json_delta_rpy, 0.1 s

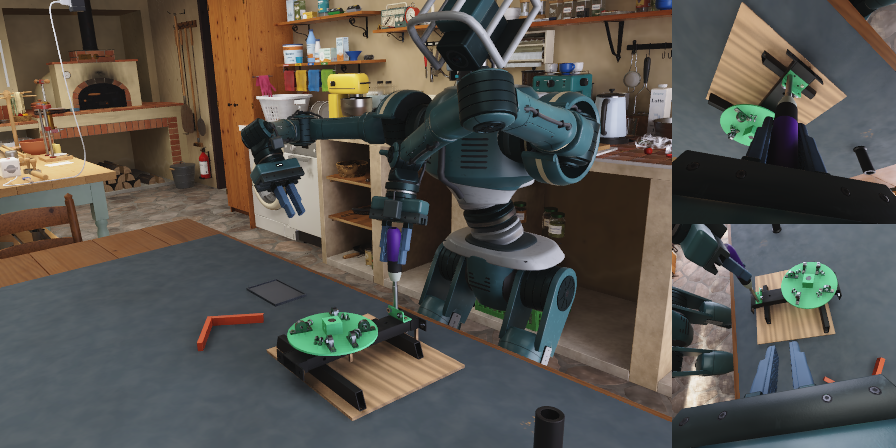R 399 -219 266, 0 64 -77, 100 0 0, 17. L 326 16 192, 33 13 -94, -35 94 0, 29. Base. Camera 1094 800 584, -60 -75 -28, -77 63 -5

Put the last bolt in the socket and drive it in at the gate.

{"left": {"position": {"x": 0.4, "y": -0.9, "z": 11.3}, "grip": 0.00}}
